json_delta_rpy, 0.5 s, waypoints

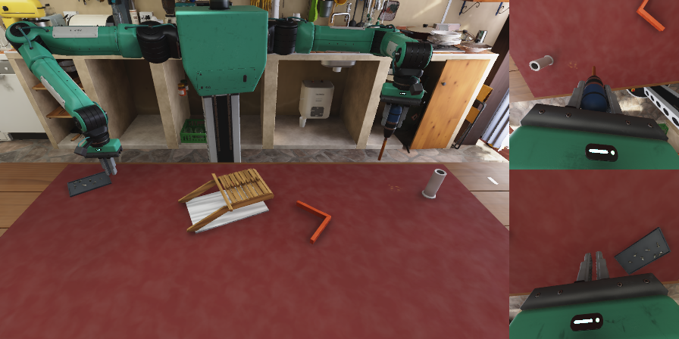R 316 -466 113, 0 0 -100, -18 -98 0, 9. L 530 479 298, 1 1 -100, -54 -84 -1, 36. Base. Camera 1194 -165 700, -77 21 -60, 25 97 1

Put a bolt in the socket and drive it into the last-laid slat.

{"right": {"position": {"x": -107.0, "y": -122.9, "z": -8.9}, "rotation": {"roll": 0.2, "pitch": 0.0, "yaw": 27.2}, "grip": 0.09}, "left": {"position": {"x": -65.6, "y": -182.2, "z": 0.2}, "rotation": {"roll": -0.2, "pitch": 0.2, "yaw": 14.8}, "grip": 0.00}}
